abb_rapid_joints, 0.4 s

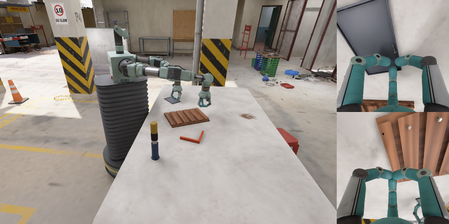R joints 94 52 -112 64 -98 85 31, 565 -451 82, 2 10 -99, -67 74 6, 0, tips 0 -9 132, 7 3 131, -7 3 131. L joints 84 -7 -106 68 -115 87 79, 497 -107 17, -1 -1 -100, 88 48 -1, 12, tips 0 14 132, 12 -7 133, -12 -7 132. Torso joints 318. Base. Camera -172 -1520 702, 33 82 -47, 93 -38 0
T_ROB_R: MoveAbsJ [94.4,52.4,-112.1,64.2,-98.4,85.4,31.1], vmax, fine, tool0;
T_ROB_R: g_MoveTo 0.4;
T_ROB_R: Set_thumb [0.0,-9.4,132.0];
T_ROB_R: Set_index [6.8,2.8,130.5];
T_ROB_R: Set_middle [-7.3,3.4,130.6];
T_ROB_L: MoveAbsJ [84.0,-6.5,-106.3,67.9,-114.9,86.9,78.8], vmax, fine, tool0;
T_ROB_L: g_MoveTo 12.1;
T_ROB_L: Set_thumb [0.0,14.1,132.3];
T_ROB_L: Set_index [11.8,-7.0,132.8];
T_ROB_L: Set_middle [-12.4,-7.2,132.5];
Set_torso [317.8];
Set_base [0.0,0.0,0.0];

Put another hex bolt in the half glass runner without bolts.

T_ROB_R: MoveAbsJ [92.6,51.0,-114.0,54.6,-99.2,86.5,23.3], vmax, fine, tool0;
T_ROB_R: g_MoveTo 0.0;
T_ROB_R: Set_thumb [0.0,-7.9,130.8];
T_ROB_R: Set_index [3.7,2.5,128.5];
T_ROB_R: Set_middle [-4.3,2.2,128.5];
T_ROB_L: Set_thumb [0.0,14.2,132.4];
T_ROB_L: Set_index [11.6,-7.0,132.9];
T_ROB_L: Set_middle [-12.5,-7.3,132.4];
